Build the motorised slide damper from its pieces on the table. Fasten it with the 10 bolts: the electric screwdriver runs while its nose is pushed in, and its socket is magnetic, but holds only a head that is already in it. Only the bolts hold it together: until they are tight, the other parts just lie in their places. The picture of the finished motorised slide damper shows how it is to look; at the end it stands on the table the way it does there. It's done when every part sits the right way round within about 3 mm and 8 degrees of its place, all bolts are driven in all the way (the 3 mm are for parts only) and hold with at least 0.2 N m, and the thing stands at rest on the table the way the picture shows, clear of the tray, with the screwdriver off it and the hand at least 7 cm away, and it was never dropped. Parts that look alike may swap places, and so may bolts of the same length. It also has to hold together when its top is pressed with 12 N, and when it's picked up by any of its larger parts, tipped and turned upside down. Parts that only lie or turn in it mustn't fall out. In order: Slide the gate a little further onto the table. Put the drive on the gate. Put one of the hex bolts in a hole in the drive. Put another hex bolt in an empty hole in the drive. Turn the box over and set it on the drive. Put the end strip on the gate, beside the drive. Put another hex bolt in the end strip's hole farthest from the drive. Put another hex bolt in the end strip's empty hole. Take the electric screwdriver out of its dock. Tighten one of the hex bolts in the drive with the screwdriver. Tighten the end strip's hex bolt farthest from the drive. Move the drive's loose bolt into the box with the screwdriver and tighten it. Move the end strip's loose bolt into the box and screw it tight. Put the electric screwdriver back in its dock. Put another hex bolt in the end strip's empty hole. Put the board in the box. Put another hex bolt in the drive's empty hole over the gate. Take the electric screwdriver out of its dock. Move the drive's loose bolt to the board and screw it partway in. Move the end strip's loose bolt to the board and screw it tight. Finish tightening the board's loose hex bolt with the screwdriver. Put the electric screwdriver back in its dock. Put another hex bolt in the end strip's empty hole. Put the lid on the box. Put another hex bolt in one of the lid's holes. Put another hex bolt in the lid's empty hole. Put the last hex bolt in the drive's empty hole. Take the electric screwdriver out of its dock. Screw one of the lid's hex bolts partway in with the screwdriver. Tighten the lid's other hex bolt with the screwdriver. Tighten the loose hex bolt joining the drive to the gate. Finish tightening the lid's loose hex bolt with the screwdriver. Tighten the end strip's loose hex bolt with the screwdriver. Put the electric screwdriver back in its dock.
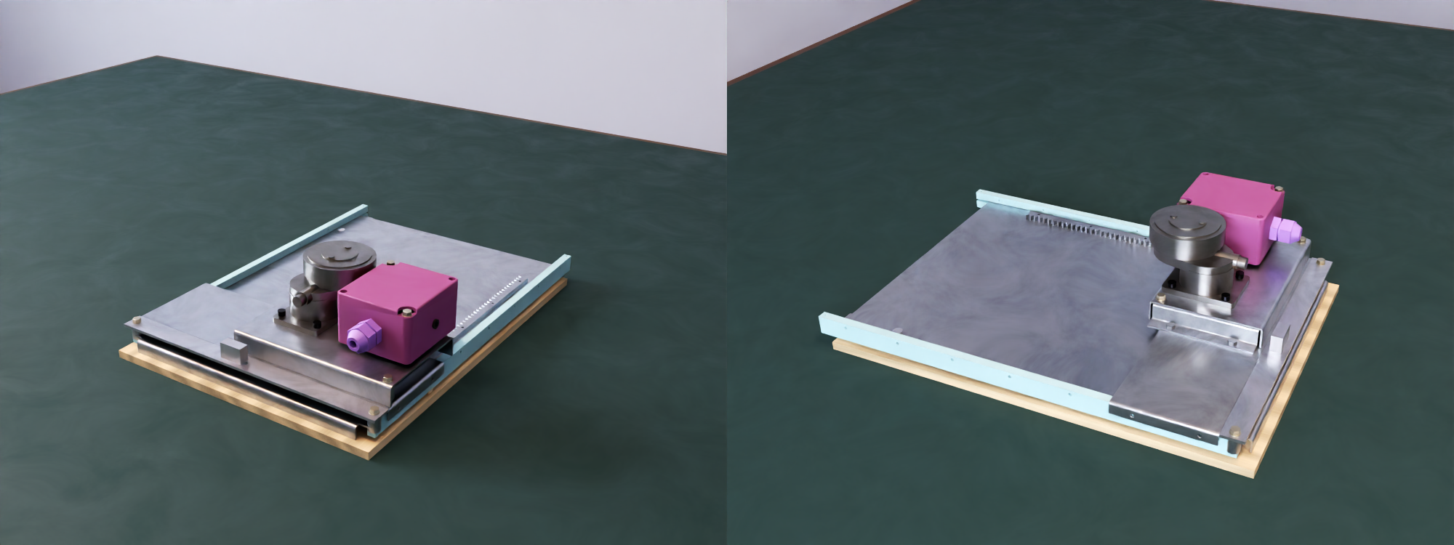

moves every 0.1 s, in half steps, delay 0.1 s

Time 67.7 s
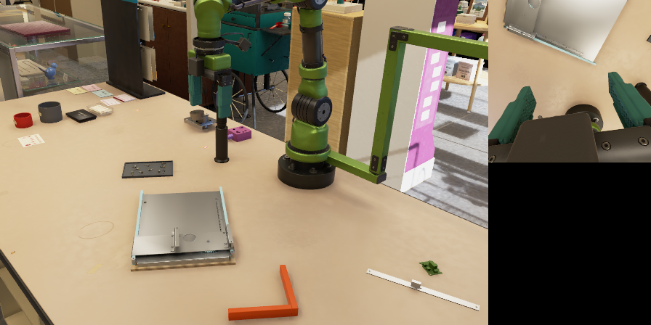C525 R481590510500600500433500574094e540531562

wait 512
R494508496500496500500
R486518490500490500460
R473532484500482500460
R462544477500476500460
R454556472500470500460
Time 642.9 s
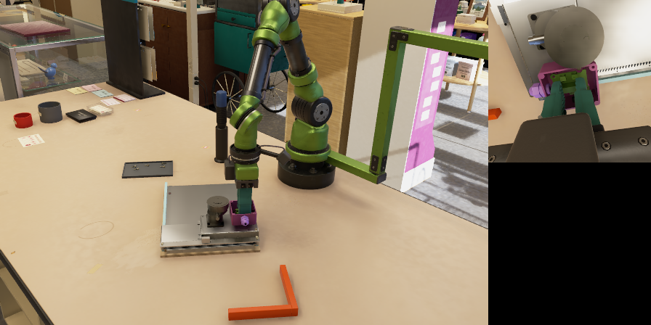C525 R502646493500600500487500599017e521537549

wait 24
R501502502
R501506502498500501500
hold
hold
hold
hold
hold
hold
hold
hold
hold
hold
R500502500
R500504500
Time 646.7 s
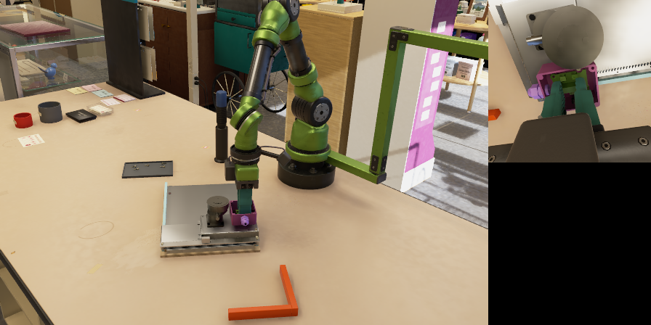C525 R502647493500600499487501599017e521537549

R500504500
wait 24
R500502500500500500514
R500502500500500500507
hold
hold
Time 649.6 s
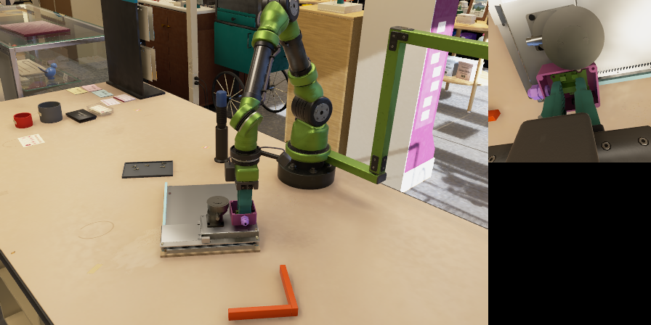C525 R502647493500600499487500599017e521538548

hold
hold
R500500500
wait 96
R500498500
R500488500
R499474504
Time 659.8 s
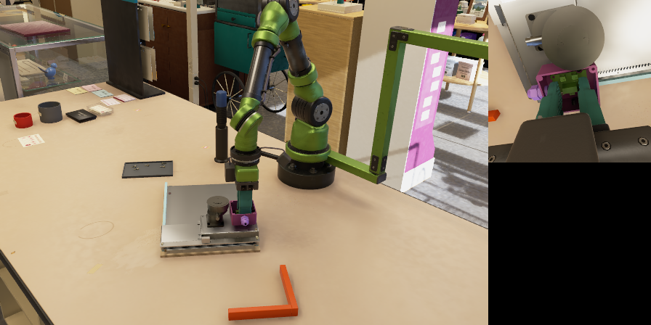C525 R502647493500600499487501599024e521538548

R498454518500498500500
R495440534500496500526
R489446561500496500500
R483458584500494500500
R478470595502492499500
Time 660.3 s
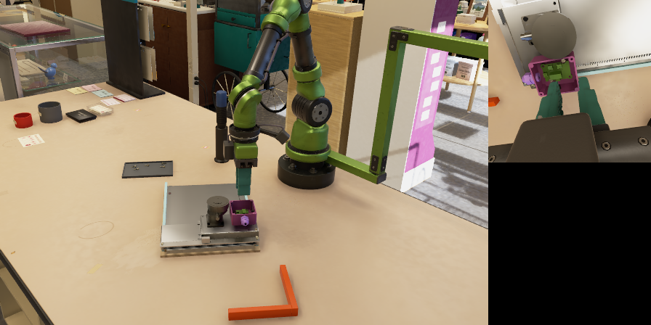C525 R501635501500600499485501599024e532532558

R475478598502492499500
R469484600502492499500
R465488599502492499500
R458494597502492499500
R453498595502492499500
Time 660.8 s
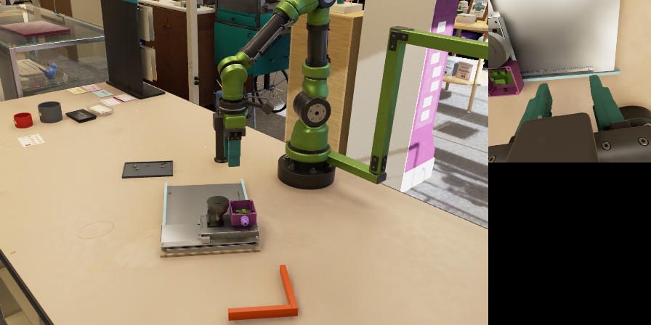C525 R493629527500600499477501597050e547530566

R443500592502492499500
R434504589501492502500
R432506585501494502500
R430506579503494501500
R428510574502492499500
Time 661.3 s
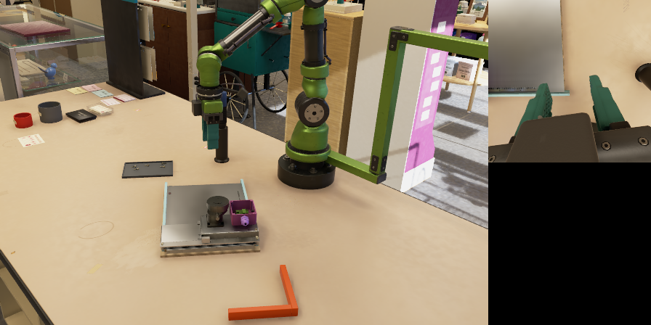C525 R476629552500600499471501596050e541530568

R424514569502492499500
R423520565503492501500
R419524560501492502500
R416530557501494502500e419532528
R417538554501494502500
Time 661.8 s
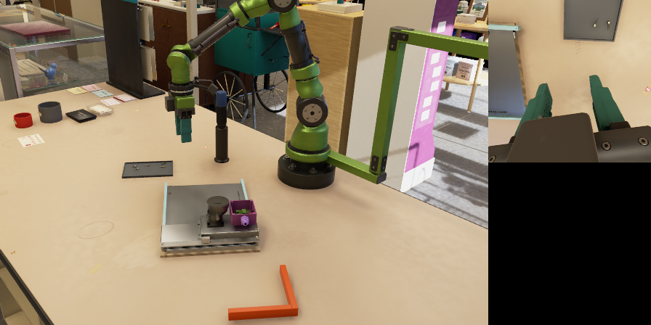C525 R455633570501600499463501593050e521535571

R423550546501494502500
R434560536503494501500
R459554521
R482540508501496502500
R494522502
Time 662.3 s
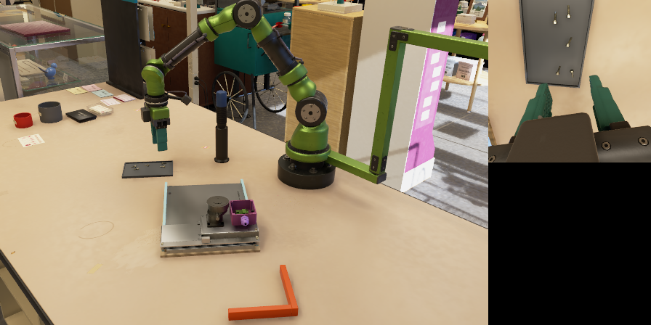C525 R437646582501600500459500591050e501546577

hold
hold
R499500498
hold
hold
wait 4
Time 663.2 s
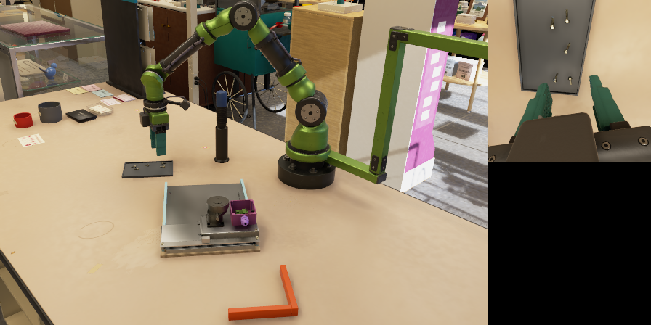C525 R436649582500600500457500590050e500547577

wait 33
R500506500500502500460
R499518498500504500500
R499526498500504500500
R500526500500506500500
R502526499
R502526499
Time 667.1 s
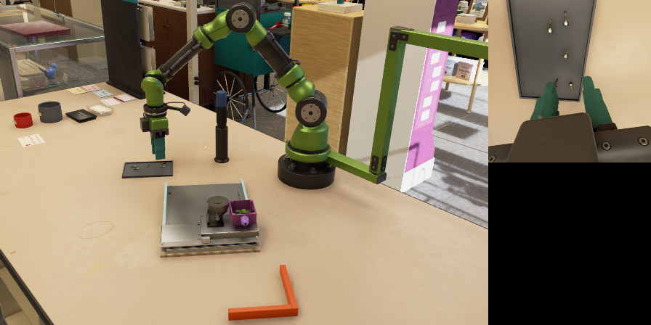C525 R436654582500600500461500592026e498549577

R501522502
R499514503
R498510501
R499508498
R499506498
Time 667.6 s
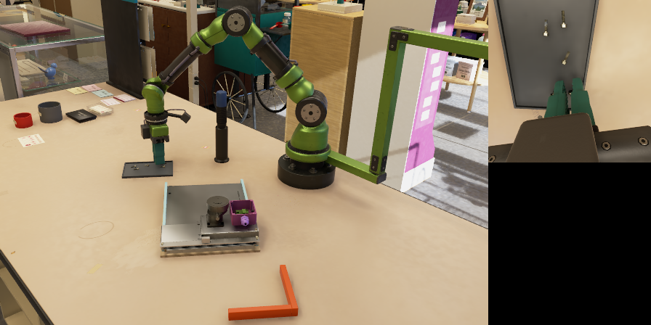C525 R436659582500600500461500592010e495551578

hold
hold
R500500500500500500490
hold
hold
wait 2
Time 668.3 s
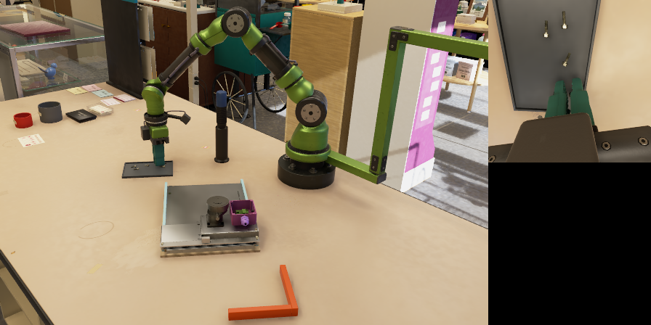C525 R436660582500600500461500592007e495551578

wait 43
R500494500
R501484502
R501476496500490500500
R502474487500472500500
R503480473500454500500
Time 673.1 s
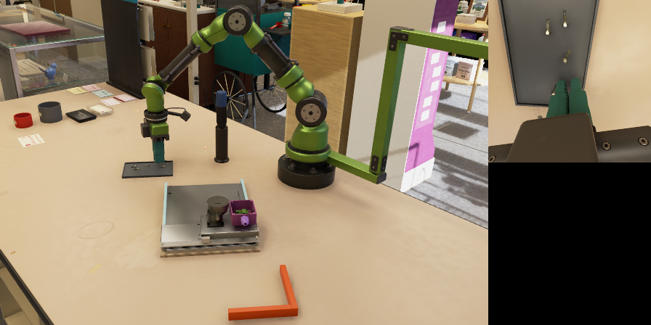C525 R436657581500600500459500591006e496550578

R507490459499440498500
R506502456500436500500
R506512462500440500500
R504520475500456500500
R502522487500474500500
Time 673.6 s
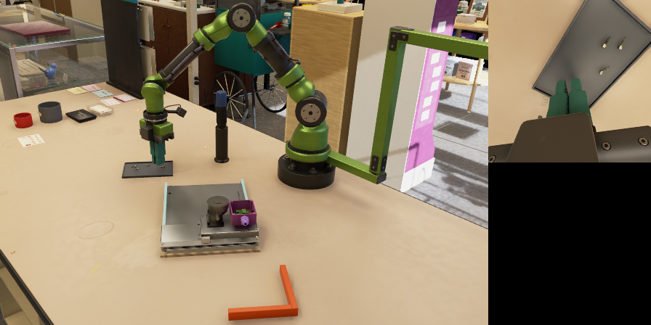C525 R438655572500600501418500557006e498549577

R502520493498488501500
R501514497
R500508500500500500500
hold
hold
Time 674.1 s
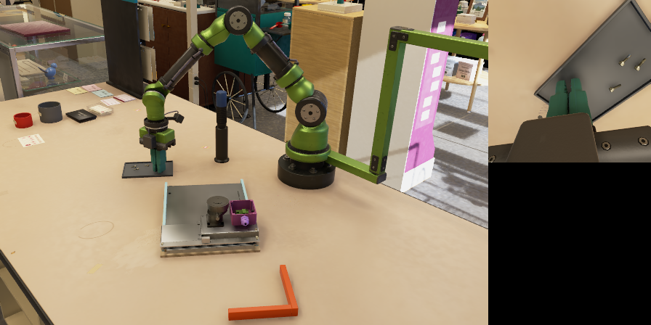C525 R438660570500600500412500547006e496551577

hold
hold
R500500500500500500514
R500500500500500500506
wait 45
R500492500
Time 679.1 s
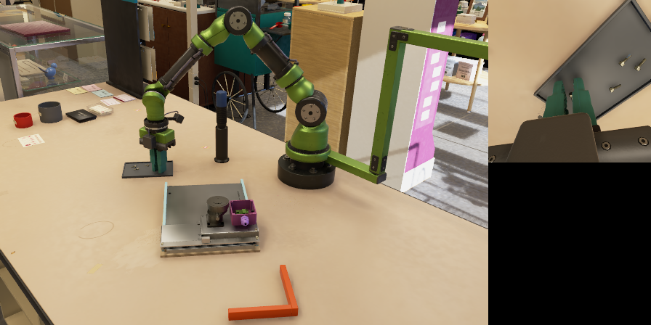C525 R438660570500600500412500547012e496551577

R500482500
R501478502509500495500
R501482504521500488538
R502486506528500484500
R504486505530500483500
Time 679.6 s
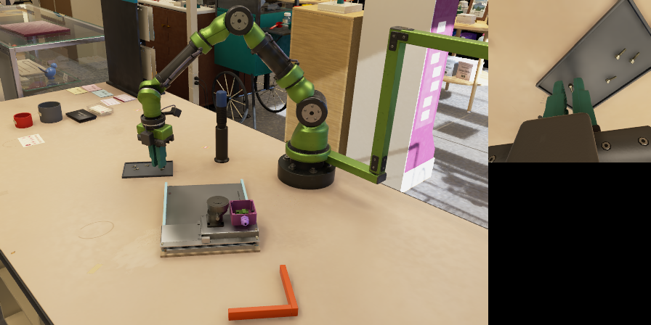C525 R439655570506599511412500547012e496550574

R504486505530500483500
R503486508532500482500
R503486508532500482500
R502486506530500483500
R502486506530500483500
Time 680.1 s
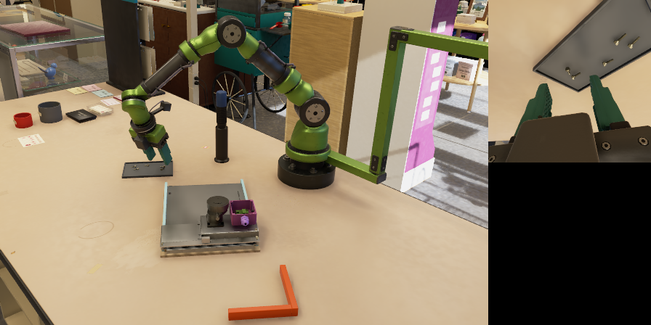C525 R439651572521590539412500547050e491555562

R501486504530500483500
R501486502530500483500
R501486504532500482500
R503488503532500482500
R501490502530498483500
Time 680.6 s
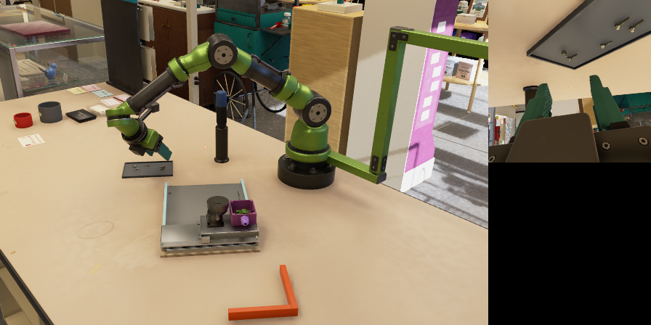C525 R440647573534570563412500547050e486565551

R500496500527500486500
R500506500521500488500
R500510500513500494500
hold
hold
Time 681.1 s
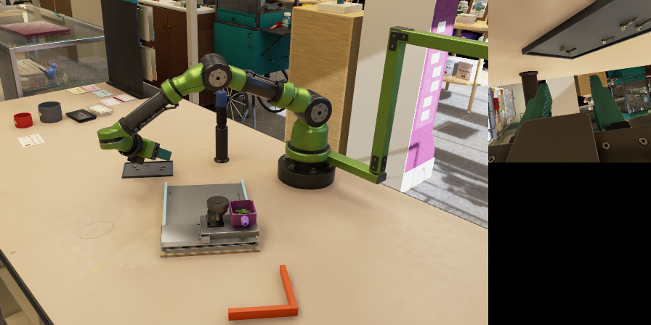C525 R440648573540553575412500547050e482576542

hold
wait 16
R500502500500500500463
R502512499
R503522501500498500500
R503526501
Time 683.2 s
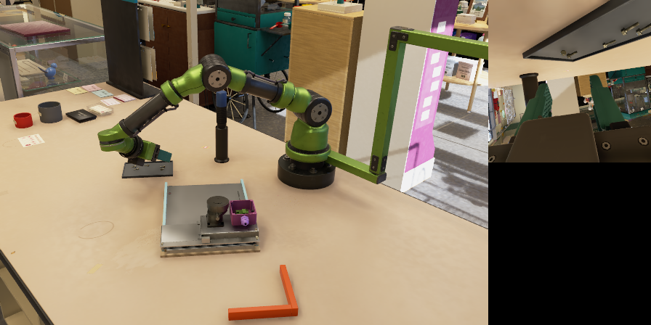C525 R440649573540553575412500547050e482577542

R501526502500498500500
R500526500
R500524500e492514507
R501518502
R501512502
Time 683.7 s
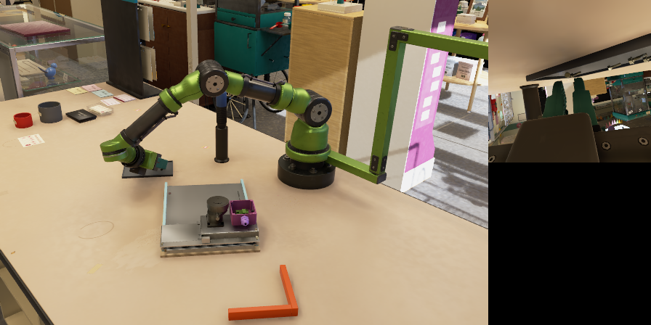C525 R440656573539553575411500546013e480580543

R500510500
R497510499
hold
hold
R502504499500498500487
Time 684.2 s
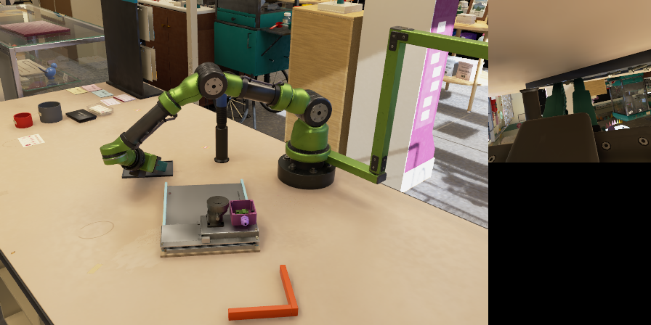C525 R440658573539553576411500546013e479582543

hold
hold
hold
hold
hold
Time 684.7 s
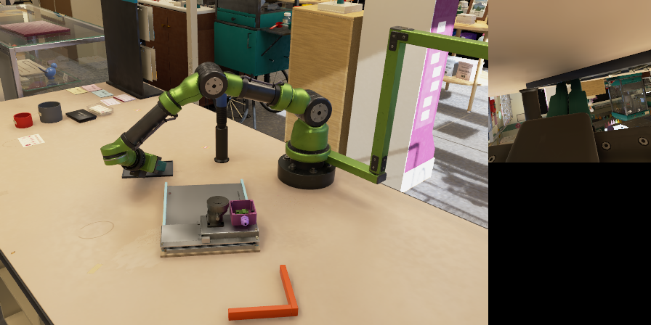C525 R440658573538553576411499545006e479582543

hold
hold
hold
hold
hold
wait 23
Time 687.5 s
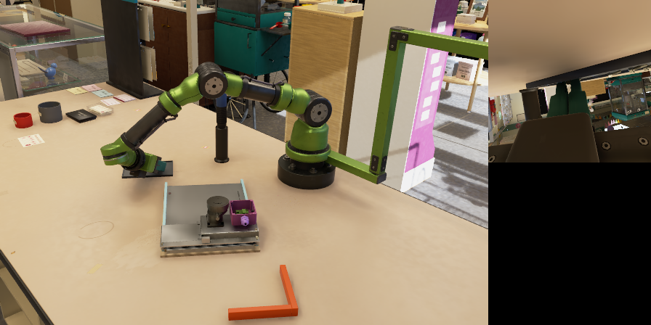C525 R440658573538553576411499545005e479582543

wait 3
R503498501
R502486499
R504464492490496495500
R508444480476490485500
R518438460462482477500
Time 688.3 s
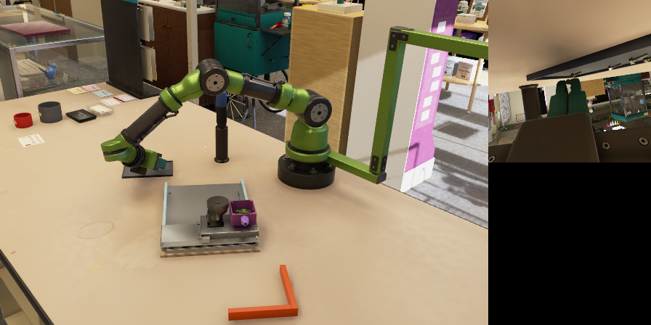C525 R441654573538555575410502544005e481578543

R528442435452476472500
R536452415446472472500
R540464403442468474500
R544478400443464475500
R547486399442462478500
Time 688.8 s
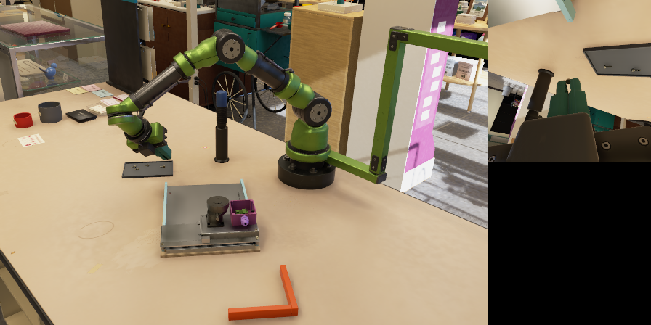C525 R449640554538575554408538511005e491560548

R547490397441460482500
R544492396442458486500
R542496396442456491500
R542498396440456493500
R544504396442454497500
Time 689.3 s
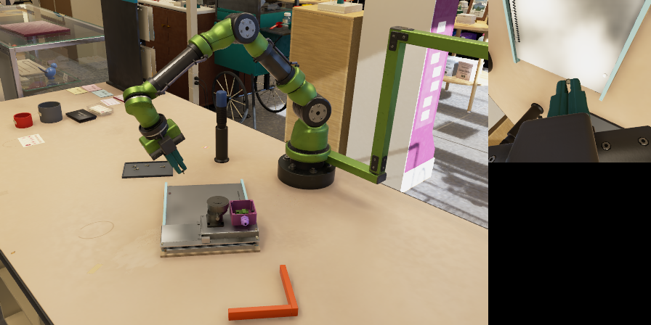C525 R462638526536590523424543452005e498550553

R545510398443454501500e503492522
R540516408446456504500
R533524419451460506500
R523532439462472507500
R512540468478484503500
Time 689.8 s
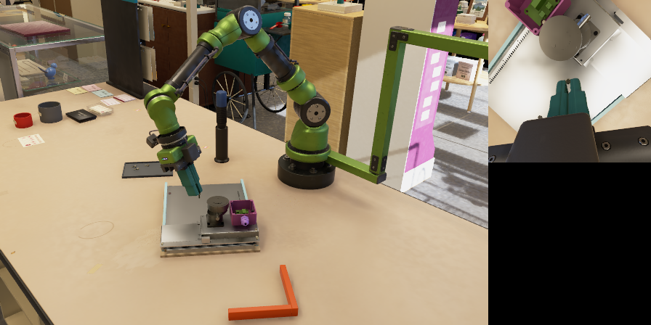C525 R474641499533594490455506411005e498549557

R503536490490492501500
R501524497496498501500
R500512500
hold
hold
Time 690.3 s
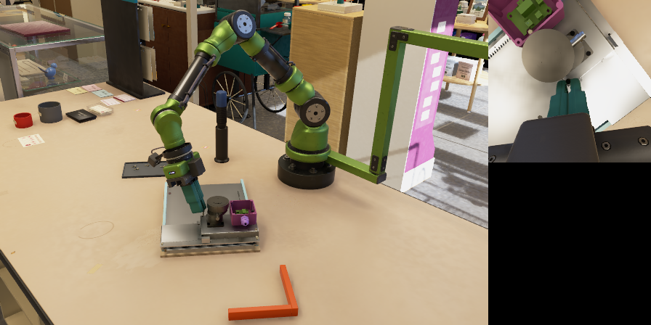C525 R476648495533593482462496408005e495552558

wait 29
R500502500
R500506500
hold
hold
hold
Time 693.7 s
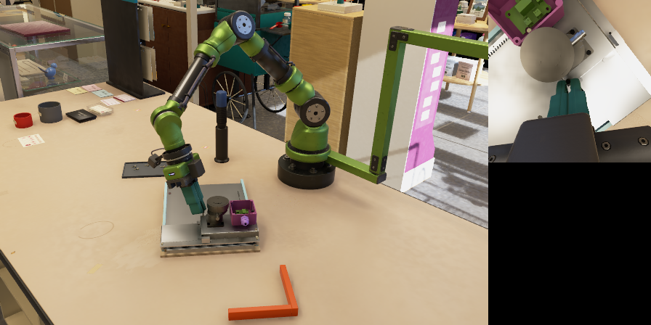C525 R476649495533593482462496408005e495552557

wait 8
R499504498
hold
R500500500
hold
hold
hold
hold
hold
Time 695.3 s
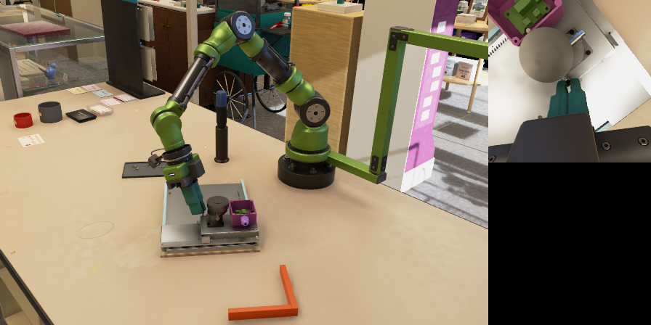C525 R475649495533593482462496408005e495552557

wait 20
R500498500
R500496500
hold
R501500502
hold
hold
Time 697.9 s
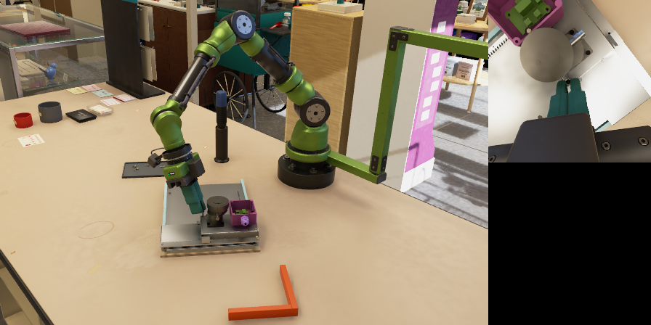C525 R476649495533593482462496408005e495552557

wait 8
R500504500
hold
R502504499
hold
hold
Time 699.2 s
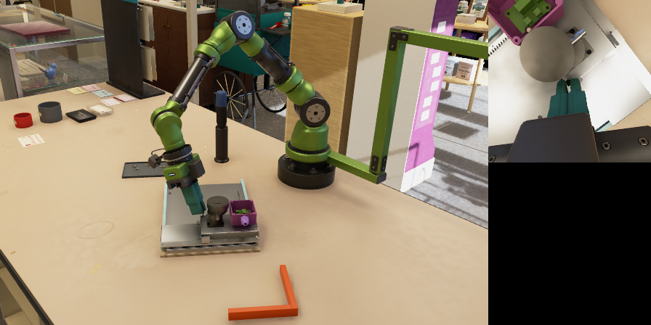C525 R475649495532593482462496408005e495552557

R502504499
R502506499
R502506499
R502504499
R502504499
R502506499
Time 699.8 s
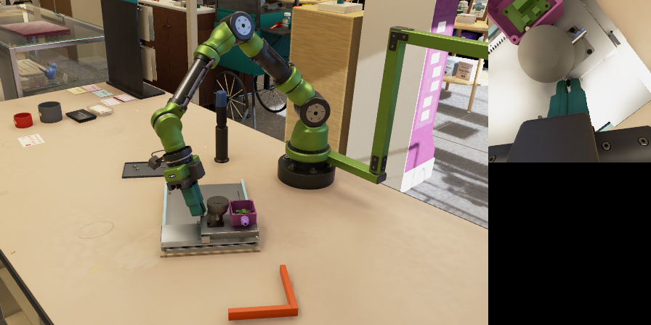C525 R475651495532593482462496408005e494553557

hold
hold
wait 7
R503502501500500500515
R503502501500500500506
hold
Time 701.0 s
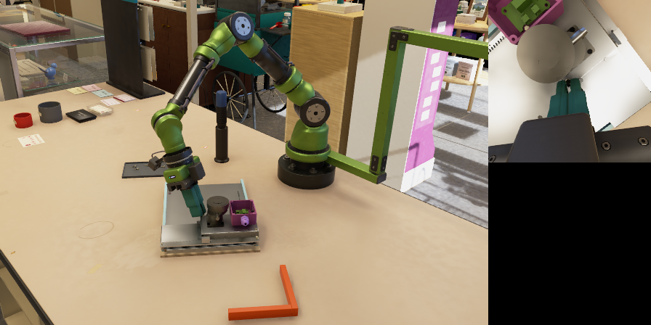C525 R475651495532593482462496408005e494553557

hold
hold
R500500500
hold
hold
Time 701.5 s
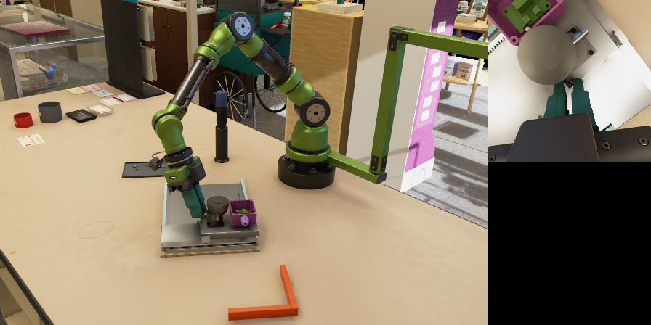C525 R476651495532593482462496408011e494553557

hold
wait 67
R499492498
R499478498
R500458506502504499500
R500438517506512500500
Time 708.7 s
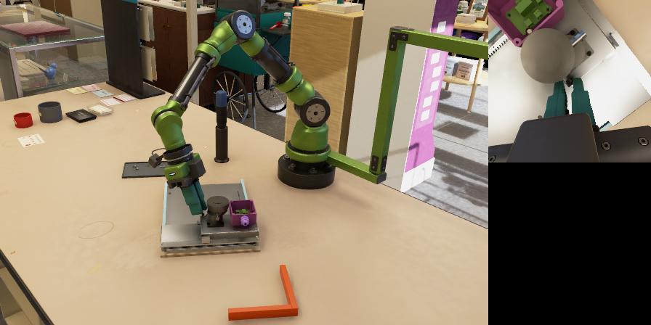C525 R476648495532593482461496408011e495552557

R502426535511522500500
R505426557513528502540
R507434576514532504540
R507440587514532504540
R507446593513534502540
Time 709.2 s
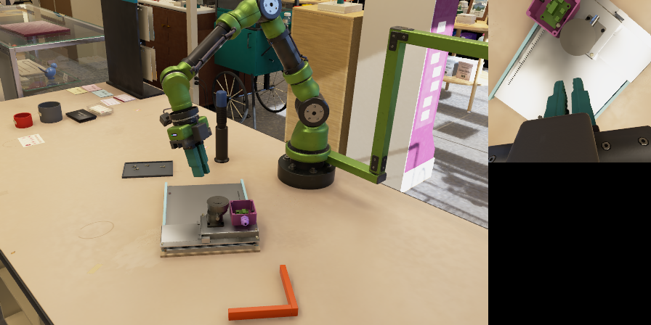C525 R477629510526596485440504420011e511539564

R508450595515534501540
R510456596516534503540
R511462598514534504540
R512464600512534504529
R509464599512534504500
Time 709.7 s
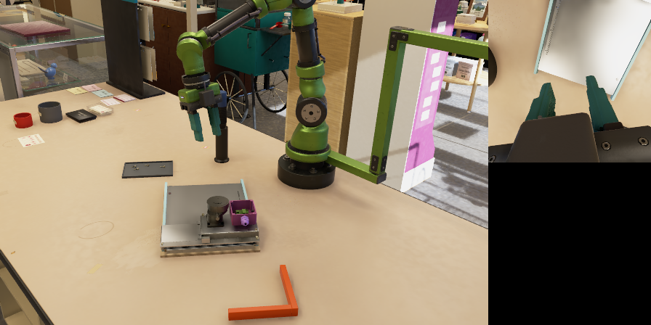C525 R479616536518598490417509444049e534531568

R509464599512536504500
R510466600510536505500
R510470600510534505500e543500502
R510470600511534507500
R510470600511536507500
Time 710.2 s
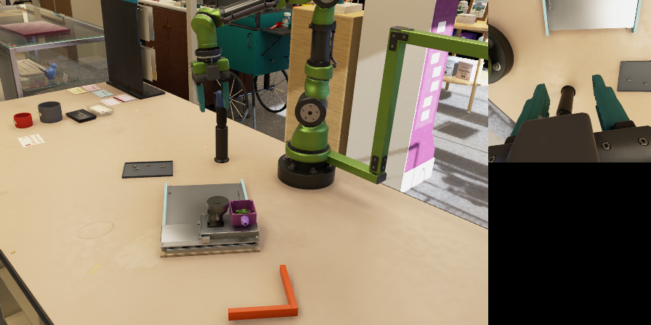C525 R481606563510599494403508476056e550530567

R508472603509536507500e522502507
R510476600506534506500
R511482598506534506500
R510494577506526506500e507500508
R506512540503514503500
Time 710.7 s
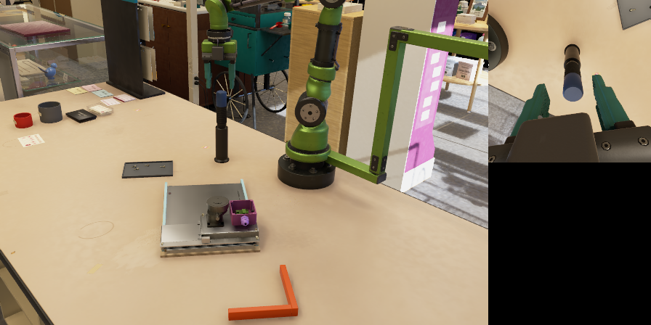C525 R483600591501600499400501510056e556530568

R501516516503506501500
hold
hold
hold
hold
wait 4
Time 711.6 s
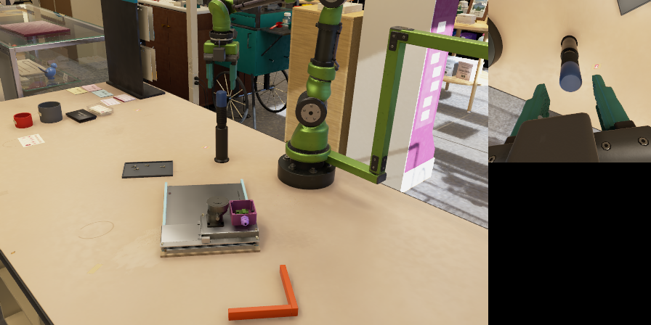C525 R484602594500600500401500514056e556530569

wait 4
R500506500500500500490
R500522500
R500538500
R498548501
R498552501
R498554501
